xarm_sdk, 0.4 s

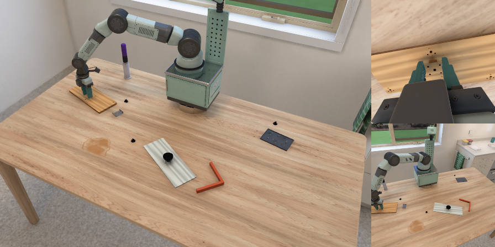R 244 -566 40, 0 0 -100, -28 -96 0, 36. Camera 1369 608 1160, -68 -32 -66, -44 90 1
arm.set_servo_cartesian([243.8, -566.4, 40.5, -179.8, 0.2, -16.2])
arm.set_gripper_position(330)

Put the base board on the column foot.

arm.set_servo_cartesian([243.7, -565.3, 26.4, -179.8, 0.2, -16.2])
arm.set_gripper_position(327)
